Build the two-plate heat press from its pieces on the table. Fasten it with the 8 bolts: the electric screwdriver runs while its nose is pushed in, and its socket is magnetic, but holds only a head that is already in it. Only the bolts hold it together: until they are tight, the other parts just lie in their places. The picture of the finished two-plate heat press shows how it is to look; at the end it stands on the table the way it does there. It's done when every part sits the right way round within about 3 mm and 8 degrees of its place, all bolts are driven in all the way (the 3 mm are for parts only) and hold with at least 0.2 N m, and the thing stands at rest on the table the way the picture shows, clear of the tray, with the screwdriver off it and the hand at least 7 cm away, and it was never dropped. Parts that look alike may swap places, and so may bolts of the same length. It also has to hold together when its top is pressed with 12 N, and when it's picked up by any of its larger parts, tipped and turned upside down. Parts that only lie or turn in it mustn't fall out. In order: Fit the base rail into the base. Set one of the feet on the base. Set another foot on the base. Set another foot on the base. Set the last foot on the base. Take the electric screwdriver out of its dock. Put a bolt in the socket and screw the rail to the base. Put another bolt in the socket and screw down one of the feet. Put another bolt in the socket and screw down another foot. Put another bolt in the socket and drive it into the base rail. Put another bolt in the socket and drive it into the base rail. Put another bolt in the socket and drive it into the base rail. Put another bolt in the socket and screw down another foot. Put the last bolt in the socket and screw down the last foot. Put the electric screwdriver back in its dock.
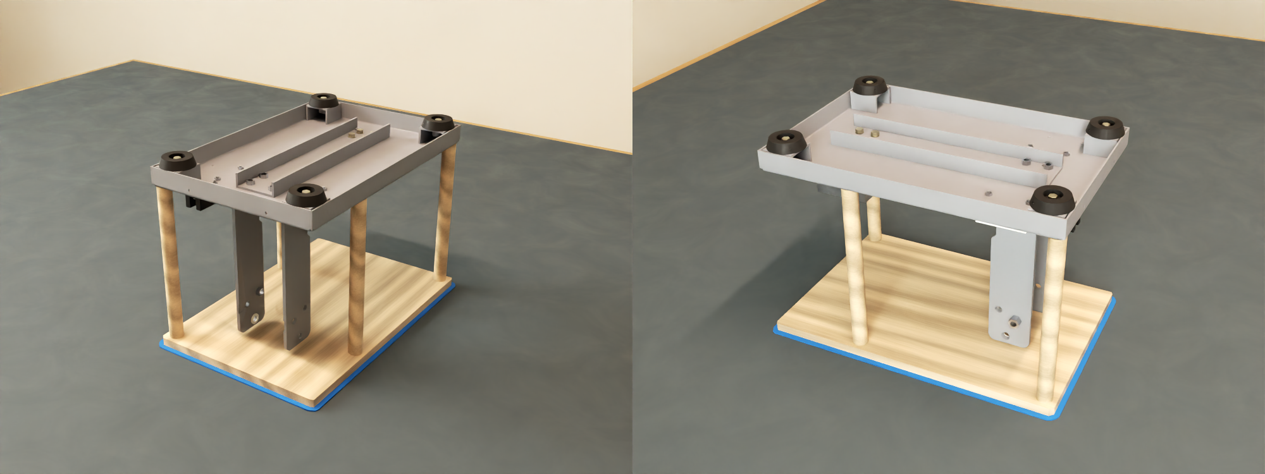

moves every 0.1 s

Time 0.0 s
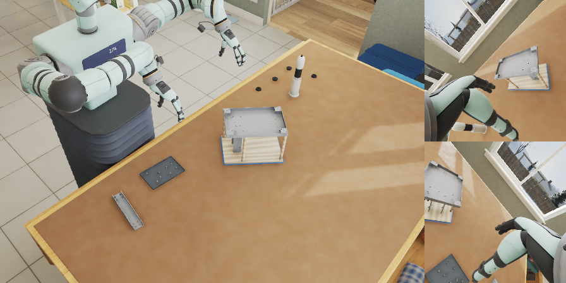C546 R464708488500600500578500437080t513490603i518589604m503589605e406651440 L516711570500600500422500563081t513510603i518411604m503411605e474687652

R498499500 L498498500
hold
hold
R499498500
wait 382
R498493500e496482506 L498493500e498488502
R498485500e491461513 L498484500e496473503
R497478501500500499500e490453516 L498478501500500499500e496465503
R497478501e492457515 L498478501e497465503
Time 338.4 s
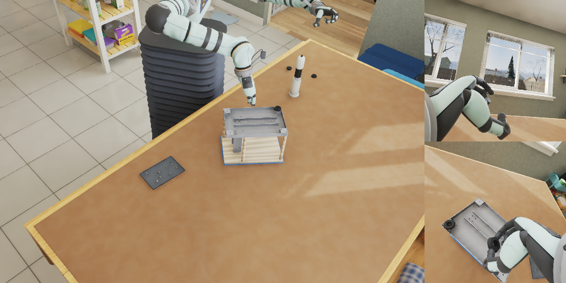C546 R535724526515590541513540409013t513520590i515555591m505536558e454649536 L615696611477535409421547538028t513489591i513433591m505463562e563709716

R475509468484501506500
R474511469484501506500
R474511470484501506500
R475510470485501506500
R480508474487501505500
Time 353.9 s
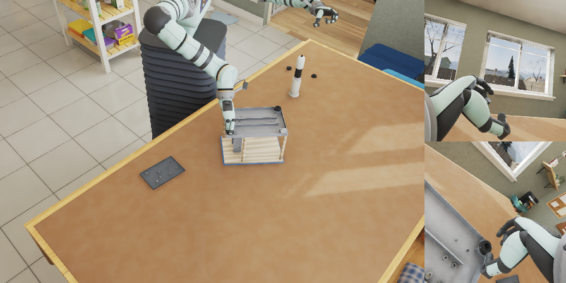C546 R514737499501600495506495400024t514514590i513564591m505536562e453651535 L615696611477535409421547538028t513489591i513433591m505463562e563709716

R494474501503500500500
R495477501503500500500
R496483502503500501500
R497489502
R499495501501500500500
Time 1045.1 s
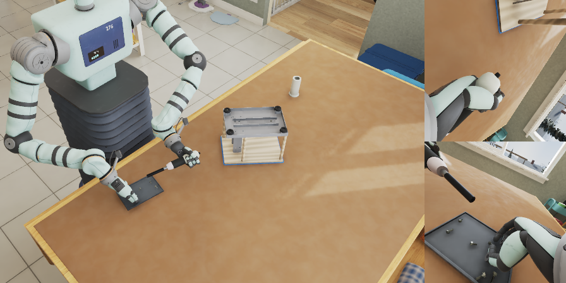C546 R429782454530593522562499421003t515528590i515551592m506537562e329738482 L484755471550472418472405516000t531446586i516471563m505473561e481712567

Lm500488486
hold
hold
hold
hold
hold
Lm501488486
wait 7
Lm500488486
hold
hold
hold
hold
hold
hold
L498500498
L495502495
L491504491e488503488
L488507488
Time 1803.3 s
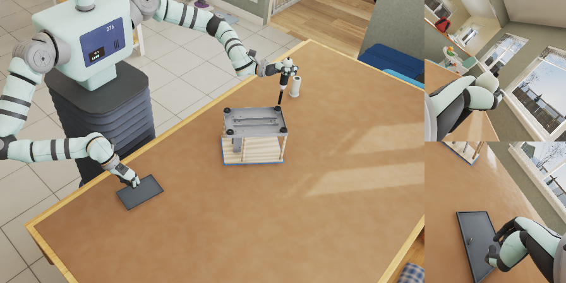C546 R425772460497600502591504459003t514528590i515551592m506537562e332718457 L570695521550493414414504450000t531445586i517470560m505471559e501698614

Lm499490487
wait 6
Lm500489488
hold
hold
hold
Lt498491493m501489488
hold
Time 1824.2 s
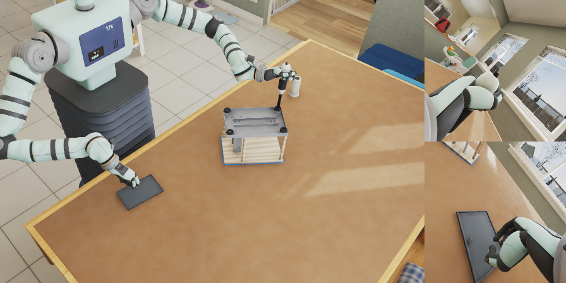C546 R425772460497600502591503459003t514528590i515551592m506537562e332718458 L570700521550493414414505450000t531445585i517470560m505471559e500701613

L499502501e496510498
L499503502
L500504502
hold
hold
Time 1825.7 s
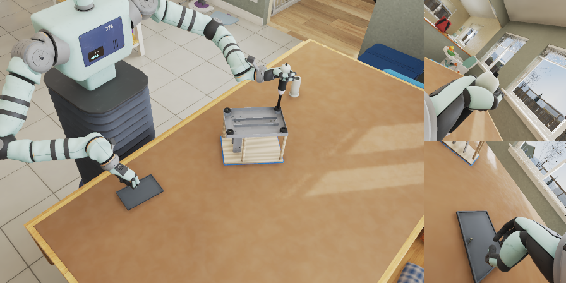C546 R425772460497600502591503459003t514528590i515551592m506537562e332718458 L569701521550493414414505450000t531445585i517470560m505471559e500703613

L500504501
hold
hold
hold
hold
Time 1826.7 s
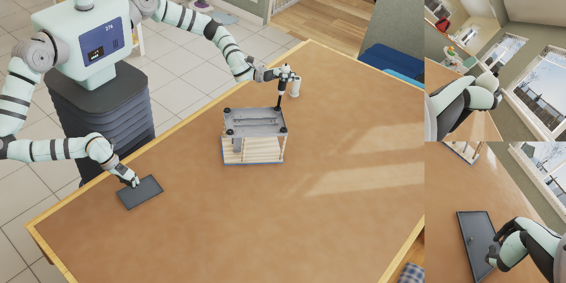C546 R425772460497600502591503459003t514528590i515551592m506537562e332718458 L569701521550493414414505450000t531445585i516470560m505471559e499703613

Lt497491495
hold
hold
L500503502i501492481
hold
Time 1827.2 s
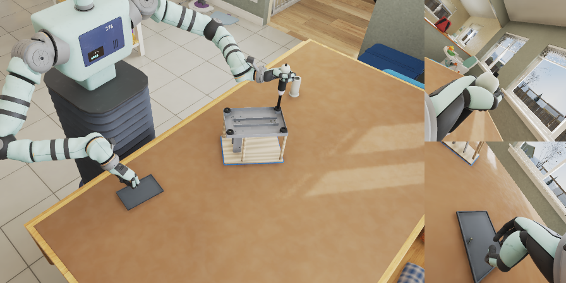C546 R425772460497600502591503459003t514528590i515551592m506537562e332718458 L569701521550493414414505450000t530445586i516470560m504471559e499703613

L500504502m501489488
hold
hold
hold
Li502492481m500490487
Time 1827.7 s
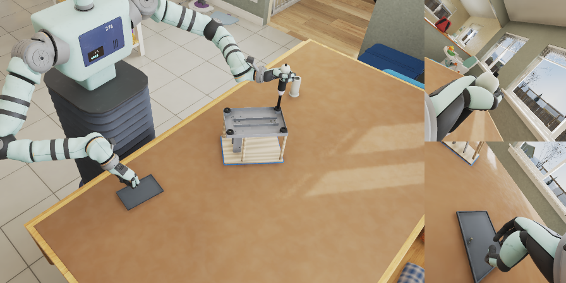C546 R425772460497600502591503459003t514528590i515551592m506537562e332718458 L569701521550493414414505450000t530445586i516470560m505471559e499703613

hold
hold
Lt498491493
Lm499490487
hold
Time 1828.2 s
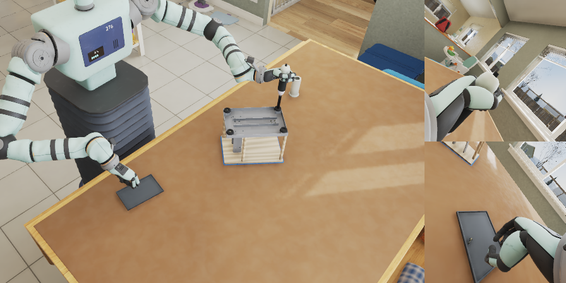C546 R425772460497600502591503459003t514528590i515551592m506537562e332718458 L569702521550493414414505450000t530445586i517470560m505471559e499703613

Lt498491494
L500503501
hold
L500504501i501492481
L500504501499500500500
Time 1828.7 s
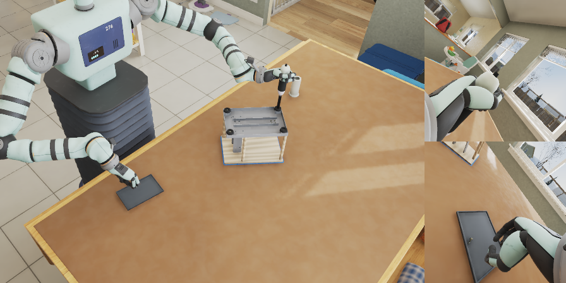C546 R425772460497600502591503459003t514528590i515551592m506537562e332718458 L569702521550493414414505449000t531445585i517470560m504471559e499703613

hold
hold
hold
hold
hold
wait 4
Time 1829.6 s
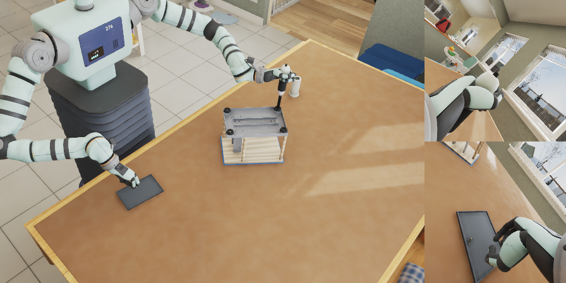C546 R425772460497600502591503459003t514528590i515551592m506537562e332718458 L569702521550494414414505449000t531445585i517470560m504471559e499703613

hold
hold
hold
hold
Lm500490487
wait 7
Li500492481
hold
hold
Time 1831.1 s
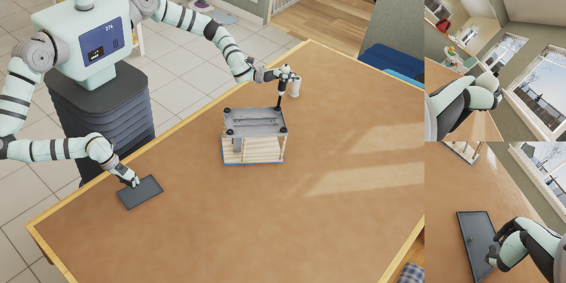C546 R425772460497600502591503459003t514528590i515551592m506537562e332718458 L569702521550494414414505449000t531445585i516470560m505471559e499703613

hold
hold
hold
hold
Li501492481
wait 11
Li502492481
L500503502
L500501502
L500498502
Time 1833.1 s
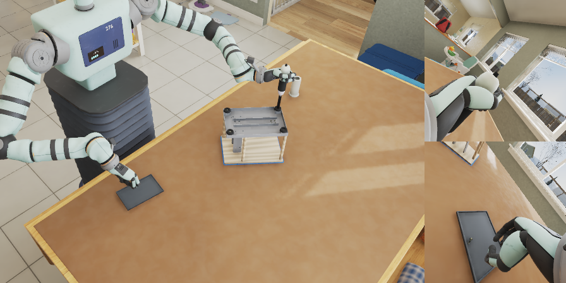C546 R425772460497600502591503459003t514528590i515551592m506537562e332718458 L570702521550493414414505449000t531445585i517470560m505471559e499703613

L499494501
L499490501
L499482502
L499475502
L498479501i501492482
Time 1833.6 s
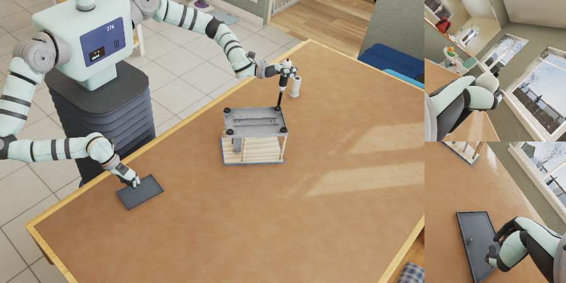C546 R426772460497600502591504459003t514528590i515551592m506537562e332718458 L570696521550492414414505449000t531445585i517470560m504471559e501700614

L497486500
L499492500
hold
hold
hold
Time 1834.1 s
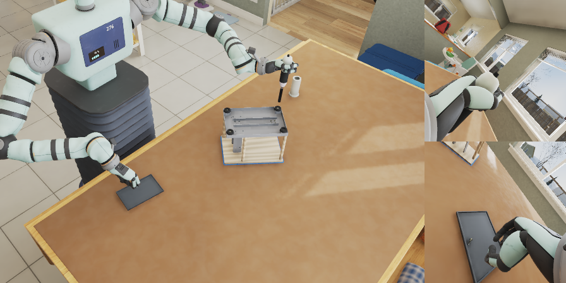C546 R425772460497600502591504459003t514528590i515551592m506537562e332718458 L570692521550492414414505449000t531445585i517470560m504471559e501699614

hold
L498498501
hold
Le502497499
Le504490500
Le506483500
Le506480499
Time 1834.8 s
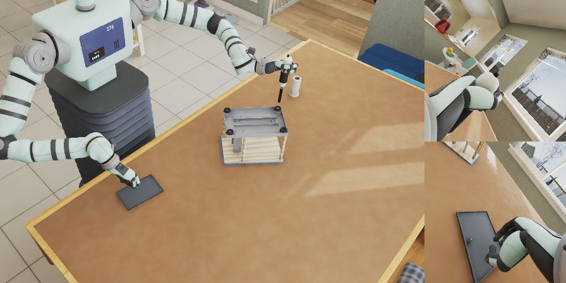C546 R425772460497600502591504459003t514528590i515551592m506537562e332718457 L570692521550492414414505449000t531445585i517470560m504471559e503695614

Le504485499
Lm501489488
L499498501
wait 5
Lm500490487
hold
hold
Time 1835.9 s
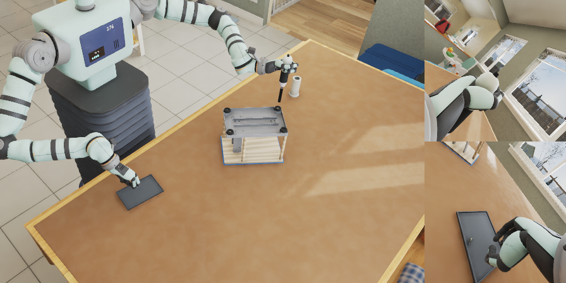C546 R425772460497600502591504459003t514528590i515551592m506537562e332718458 L570692521550492414414505449000t531445585i517470560m505471559e503691615

Lm499489487
hold
hold
hold
hold
hold
hold
hold
hold
Lm501489488
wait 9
Lm500490487
hold
hold
hold
Lm499489488
hold
hold
hold
hold
hold
hold
Lm501490487
hold
hold
hold
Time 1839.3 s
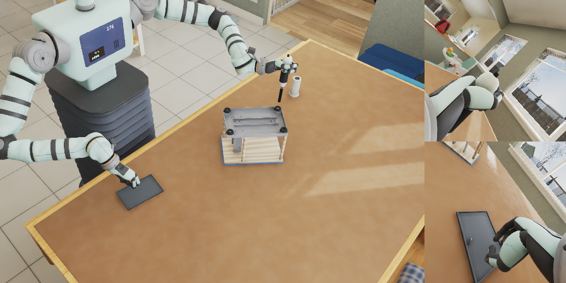C546 R425772460497600502591504459003t514528590i515551592m506537562e332718458 L570692521550492414414505449000t530445586i517470560m505471559e503691615

hold
hold
hold
hold
hold
hold
hold
Lt497491495m500489488
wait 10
Lt498491493m499490487
hold
hold
hold
hold
Lm500489488
hold
hold
Lm501489488
hold
hold
hold
hold
hold
hold
R499498501500499500500
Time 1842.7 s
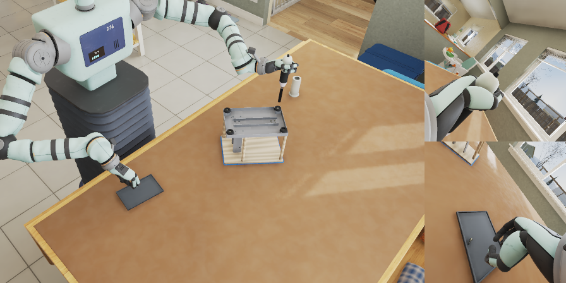C546 R425772460497600502591504459003t514528590i515551592m506537562e332718458 L570692521550492414414505449000t530445585i516470560m505471559e503691615

R500498501500496500500 Lm500490487
R502499501500492500500 Lt499492495
R503499501500488500500
R503498502500486500500
R503498502500485500500
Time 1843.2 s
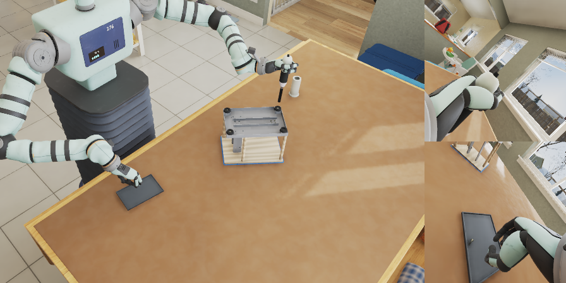C546 R427772460496600501597504475003t514528590i515551592m506537562e333714455 L570692521550492414414505449000t531445585i517470560m505471559e503691615

R504498502500485500500
R503499502500487500500
R502498502500490500500
R501498501500494499500
hold
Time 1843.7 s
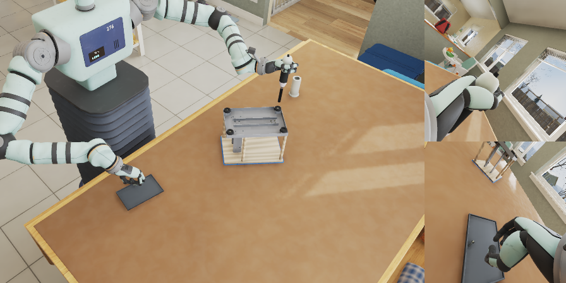C546 R429772461496600500600504495003t514528590i515551592m506537562e336710452 L570692521550492414414505449000t531445585i517470560m505471559e503691615

hold
hold
hold
Lt497491495
hold
hold
hold
hold
hold
Lm499489488
hold
hold
hold
Lt498491493
hold
Lm501490488
Lt498491494
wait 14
Lm500490487
hold
hold
hold
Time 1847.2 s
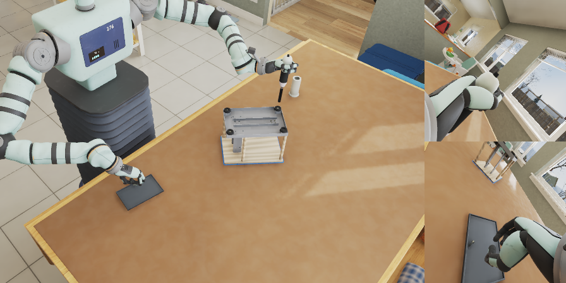C546 R429772461497600500600503496003t514528590i515551592m506537562e336710452 L570692521550492414414505449000t530445585i516470560m504471559e503691615

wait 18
Lm499489488
hold
hold
hold
hold
Lm500489488
hold
Lm501490488
hold
hold
hold
hold
hold
hold
hold
hold
hold
hold
hold
Lm500490487
hold
Rt500501500i500498500
R499503503t500502499i500497499
R498509505t501506497i501493496m500500498
R498515507500499501500t501512494i502489493m500500497
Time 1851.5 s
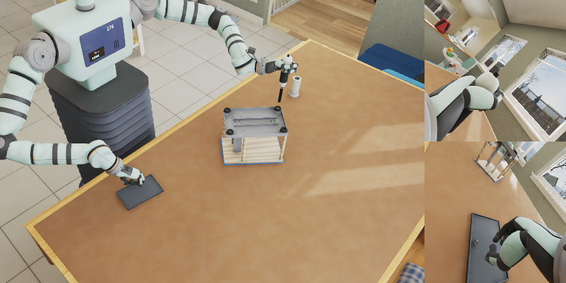C546 R428775462496600500600504496000t515531589i516547590m506537561e336712452 L570692521550492414414505449000t530445585i516470560m505471559e503691615

R499518509t502516491i503485491
R499516507500498500500t502514492i503488493m500500497
R500512505500496500500t502513493i502489494m500500497
R500507504500491500500t502514492i502488493
R501502506500485499500t503515491i503487492m500500497
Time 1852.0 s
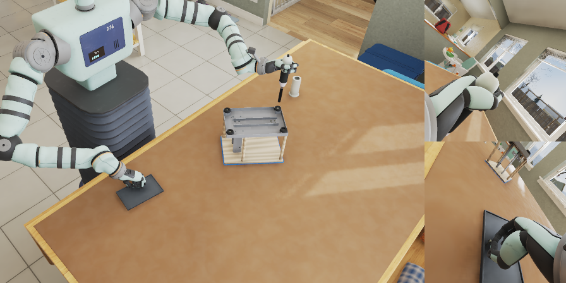C546 R429783466496600500600504507000t515535589i517543589m506537557e338715454 L570692521550492414414505449000t530445585i516470560m505471559e503691615

R501499506500482500500i503486491
R501498504500481500500t503516490m500500498
R501498503500482500500i503486490m500500498
R500498503500482500500t503516489i503486490
R500498503501482500500i504485489m500501498
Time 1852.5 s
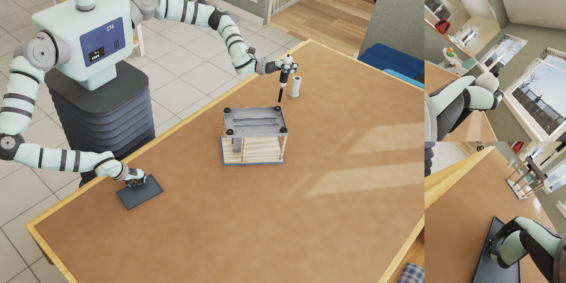C546 R430783467497600498591504541000t515535590i516543590m506537554e344709449 L570692521550492414414505449000t530445585i516470560m505471559e503691615

R499498503501481500500t503516488i503485489
R499498504500481500500
R499499504500482500500
R498499504500482500500
R497498505500482500500
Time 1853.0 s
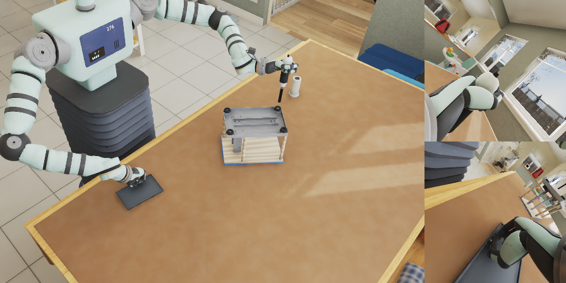C546 R430783469497600497571504570000t515536590i516543590m506538553e349707448 L570692521550492414414505449000t530445585i516470560m505471559e503691615

R497493504500489500500t503517488
R497486502501499500500i503485489
R497487500502509500500t502514491i502488492m500500501 Li502492481
R497493500503515499500t501506496i501495497m499500505
R496496499503518499500t500497500i499504500m500497507
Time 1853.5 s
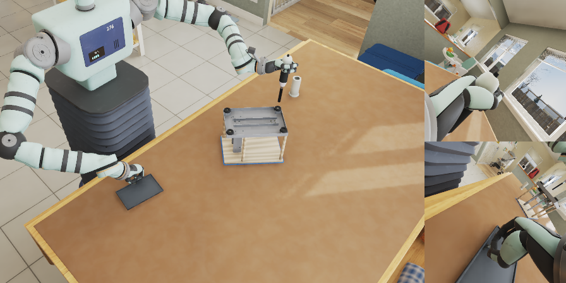C546 R428779469498600501578501563000t515536590i517543591m505537555e347705447 L570692521550492414414505449000t530445585i517470560m505471559e503691615

R496496499503519499500t500498500i500503501m500498507
R496497499503518499500t500494500i499506501m500500506
R497497500503518499500t500497501i499503501
R496496500503518499500t500496500i499504500
R496496499503518499500i499501500
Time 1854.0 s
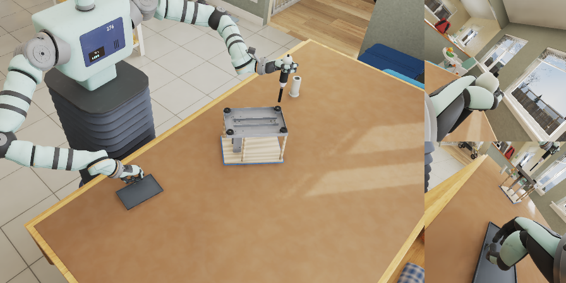C546 R427777469500600506593497536000t515531590i516548592m505537562e340704447 L570692521550492414414505449000t530445585i517470560m505471559e503691615

R496497499503518499500t500497500i500502500 Lm500489488
R496496500503518499500i500501500
R496496500503518499500t500498500i500502500
R496497499503519499500
R496497499503519499500
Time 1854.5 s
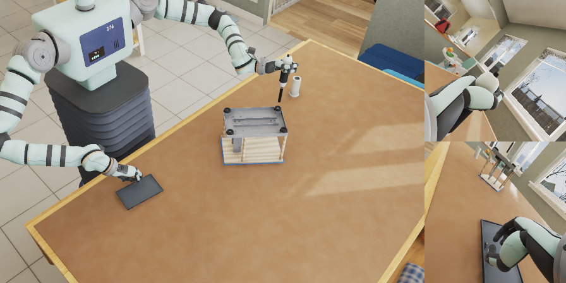C546 R425776468505599512600495497003t515528590i515551592m505537563e332709452 L570692521550492414414505449000t530445585i517470560m505471559e503691615

R496497500503518499500
R496497500503518499500
R496497500503518498500
R496497499503518499500 Li501492481
R496497500503518499500
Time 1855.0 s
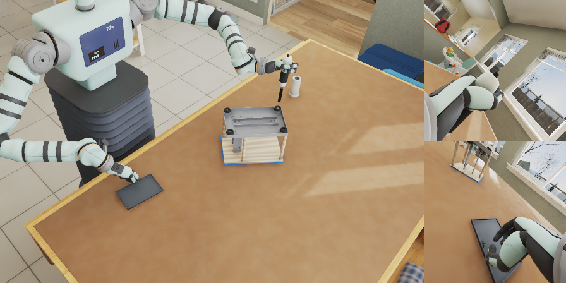C546 R424775468512598516593495464003t515528590i515551592m505537563e325718460 L570692521550492414414505449000t530445585i517470560m505471559e503691615

R496497500502518499500
R496496500502519499500
R496496500503519499500
R496497500503518499500
R497497500502516499500
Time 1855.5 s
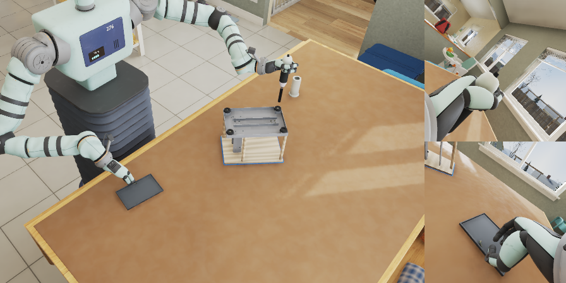C546 R422774467519597516575496434003t515528590i515551592m505537563e322727472 L570692521550492414414505449000t530445585i517470560m505471559e503691614

R497497500502513500500
R498498501501508500500
hold
hold
R499499501500500500500
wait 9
Lm499490487
hold
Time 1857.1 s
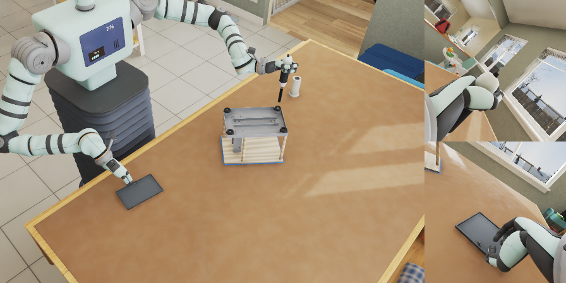C546 R422773467521597516568497427003t515528590i515551592m505537563e322731477 L570692521550492414414505449000t530445585i517470560m504471559e503691614

hold
hold
hold
Lm500489488
hold
hold
Lm501489488
hold
hold
hold
hold
hold
hold
hold
hold
hold
hold
hold
Lm500490487
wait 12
Lm499489488
hold
hold
hold
hold
hold
Lm501490487
hold
hold
Lt499492494
hold
hold
Lm500489488
Lt498492495
hold
hold
hold
hold
hold
hold
Lt497492495
hold
hold
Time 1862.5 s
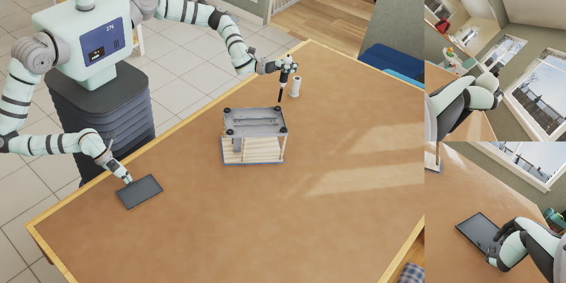C546 R422773467521597516568497427003t515528590i515551592m505537563e322731477 L570692521550492414414505449000t530445585i517470560m505471559e503691614

hold
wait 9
R499500502501502500500e502501499
R499502505502507501500e505500495
R500504507502512501500e509498491
R500505507501516501500e513496487
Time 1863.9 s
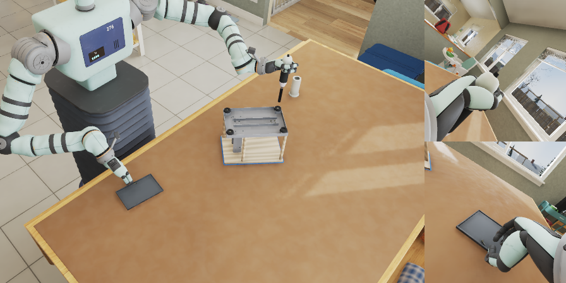C546 R422775469521596516560500420003t515528590i515551592m505537563e324731475 L570692521550492414414505449000t530445585i517470560m505471559e504691614

R499504505500520499500e514495485 Lm499490487
R498501503498522496500e515494485
R497498501497521493500e514493485
R497495499496518491500e512494487
R498494498496514492500e510495490
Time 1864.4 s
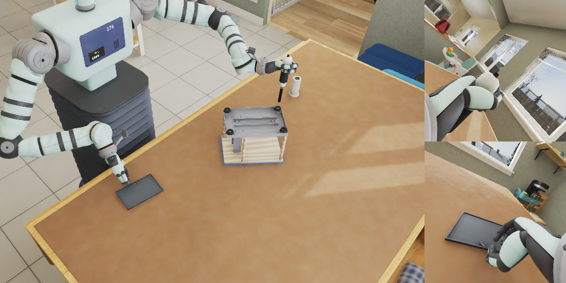C546 R422775469535594500524491403003t515528590i515551592m505537563e330728467 L570692521550492414414505449000t530445585i516470560m504471559e504691614

R499495498497509494500e507497493 Lm500489488
R499497500
hold
Lm501489488
hold
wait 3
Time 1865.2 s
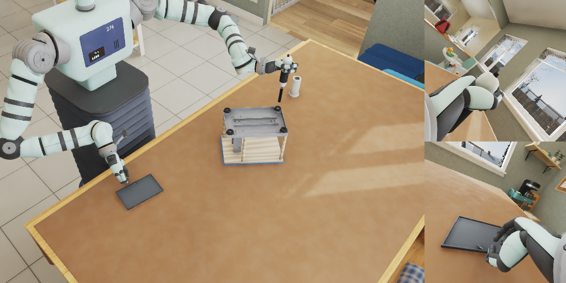C546 R422774469539592497518489402003t515528590i515551592m505537563e332727466 L570692521550492414414505449000t530445585i516470560m505471559e504691615

hold
hold
hold
hold
hold
hold
hold
hold
hold
Lm500490487
hold
hold
hold
hold
hold
hold
hold
hold
hold
hold
hold
Lm499489488
hold
hold
hold
hold
hold
Lm501490487
hold
hold
hold
hold
hold
hold
hold
hold
hold
Lm500489488
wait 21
Rt500501500i500499500
R502500500500499504500
R504502500500498508500t500502500i500498500
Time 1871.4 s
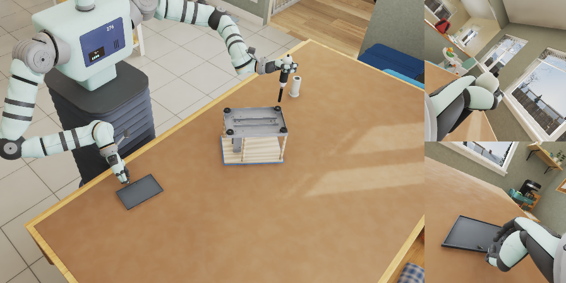C546 R423775469535594497520490403002t515529590i515550592m505537563e333727466 L570692521550492414414505449000t530445585i516470560m505471559e504691615

R507504501501497512500t500503499i500498499m500500499
R508506500501497515500t501506497i501495497m500500497
R508505500501497516500t501510495i502491495e526505499
R508504501501496515500t501509496m500500497 Lm500490487
R507504501501496513500t501510495i501491495m500500497 Li502492482
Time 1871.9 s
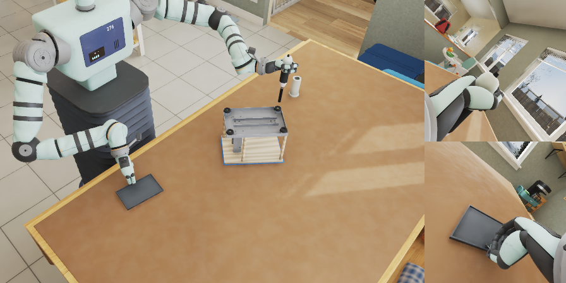C546 R426778469511599500527497404000t516535588i517545589m505537560e345730466 L570692521550492414414505449000t530445585i516470560m505471559e504691614

R505503500500497511500t501508496i501492496
R502501501500499506500t500507497i500493497m500500497
R500499501t499497502i498503502m500500505
R499499500500500500500m500500505
Lt498492495
